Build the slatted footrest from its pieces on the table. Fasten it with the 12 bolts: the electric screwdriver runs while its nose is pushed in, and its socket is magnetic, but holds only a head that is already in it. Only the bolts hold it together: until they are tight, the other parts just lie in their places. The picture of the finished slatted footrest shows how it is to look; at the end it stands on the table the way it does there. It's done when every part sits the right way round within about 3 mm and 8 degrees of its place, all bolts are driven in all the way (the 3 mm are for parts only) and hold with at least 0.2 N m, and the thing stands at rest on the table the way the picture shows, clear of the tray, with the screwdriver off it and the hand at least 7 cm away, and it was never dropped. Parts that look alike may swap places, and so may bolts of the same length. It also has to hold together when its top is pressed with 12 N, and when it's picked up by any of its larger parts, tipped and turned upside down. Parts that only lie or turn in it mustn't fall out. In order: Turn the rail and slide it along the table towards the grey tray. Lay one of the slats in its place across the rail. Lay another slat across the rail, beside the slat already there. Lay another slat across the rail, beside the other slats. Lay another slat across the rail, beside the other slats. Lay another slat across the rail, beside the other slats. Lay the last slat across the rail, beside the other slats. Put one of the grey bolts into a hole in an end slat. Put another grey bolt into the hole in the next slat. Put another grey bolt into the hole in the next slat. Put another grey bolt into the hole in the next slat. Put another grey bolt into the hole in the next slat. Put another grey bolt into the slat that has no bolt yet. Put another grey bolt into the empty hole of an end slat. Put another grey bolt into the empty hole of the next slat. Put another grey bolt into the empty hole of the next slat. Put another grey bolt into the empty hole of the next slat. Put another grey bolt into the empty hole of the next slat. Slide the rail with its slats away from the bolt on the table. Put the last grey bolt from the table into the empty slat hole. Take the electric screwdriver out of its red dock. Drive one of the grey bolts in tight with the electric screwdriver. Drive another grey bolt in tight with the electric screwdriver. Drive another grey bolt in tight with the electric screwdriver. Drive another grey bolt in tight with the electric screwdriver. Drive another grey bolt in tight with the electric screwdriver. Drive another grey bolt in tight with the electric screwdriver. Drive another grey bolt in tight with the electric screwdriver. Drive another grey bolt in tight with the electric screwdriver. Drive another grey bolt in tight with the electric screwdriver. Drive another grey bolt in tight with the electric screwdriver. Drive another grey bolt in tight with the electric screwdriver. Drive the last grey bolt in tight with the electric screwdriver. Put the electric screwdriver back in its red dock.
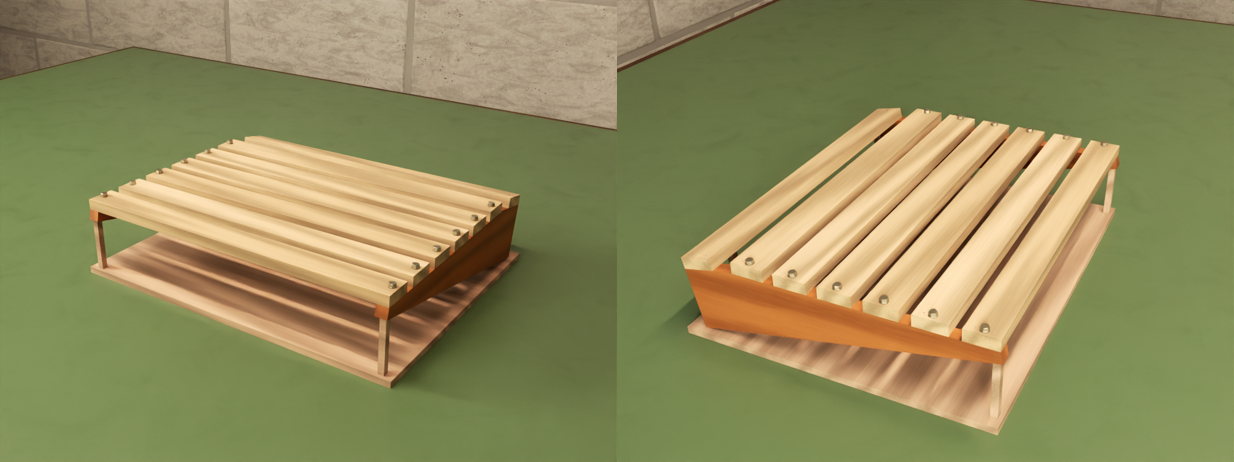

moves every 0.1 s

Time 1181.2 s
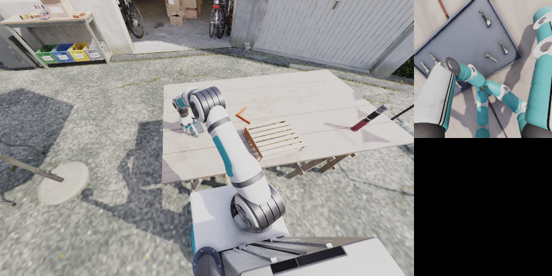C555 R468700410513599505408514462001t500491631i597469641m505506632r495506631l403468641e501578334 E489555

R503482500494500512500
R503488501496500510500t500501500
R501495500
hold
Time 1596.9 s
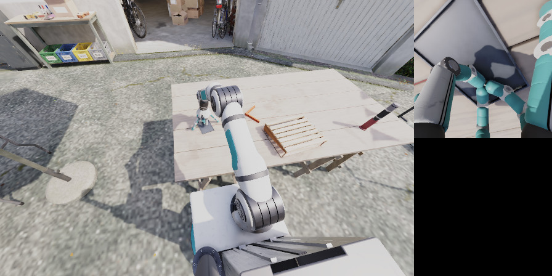C555 R495702425500600499462501593005t500491631i602467638m508509632r494508631l399467639e517583343 E489555

R501485499i497501502m498498499
R501487499r502499499
R500488500t500501500
R501489500500501500500
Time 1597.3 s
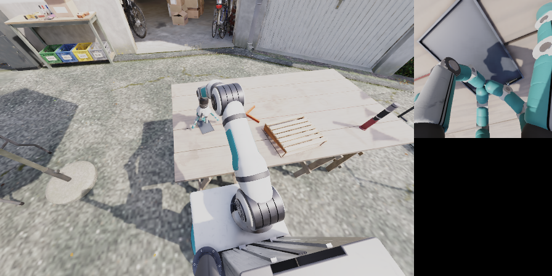C555 R494697425500600499463501593004t500491631i600468640m507508632r493508632l399467639e518580342 E489555

R502488500499506501500t500501499r502499499
R504487500498513503500t500501499m498499499
R505490499497524505500
R506494498495534507500
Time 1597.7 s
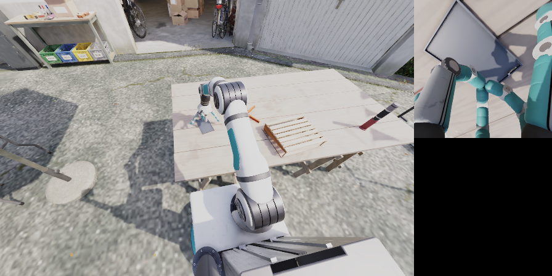C555 R496693425495600496488503599004t500492630i600468640m507508632r493507632l399467639e520578342 E489555

R508498498493540507500
R508499499491542507500
R508501498489543507500t500501500m497499499
R508501498488543507500r503499499
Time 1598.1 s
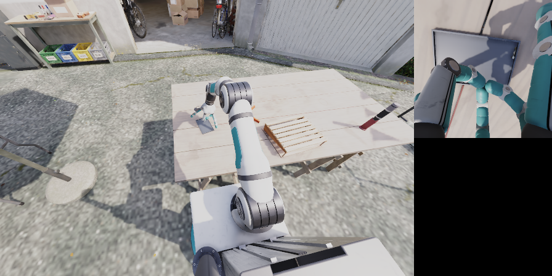C555 R498693424480598491547518586004t500492631i600468640m507508632r493507632l399467639e525579343 E489555

R508500498487541506500
R507500499486540505500m497499498
R506503499487534504500r503499498
R505506499489525503500
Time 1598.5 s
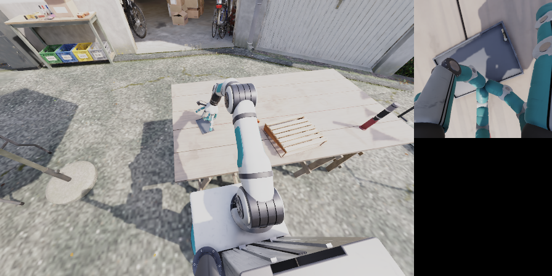C555 R500694424468594486582535545003t500492631i600468640m507508632r493507632l399467639e529582345 E489555

R504508499493515502500
R503510498497507501500
R502511499
R501511499
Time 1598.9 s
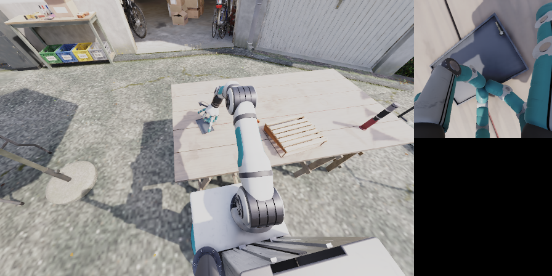C555 R501699424465593485586538535003t500492631i600468640m507508632r493507632l399467639e531585347 E489555

R501510499
R500507499
R500503500
hold
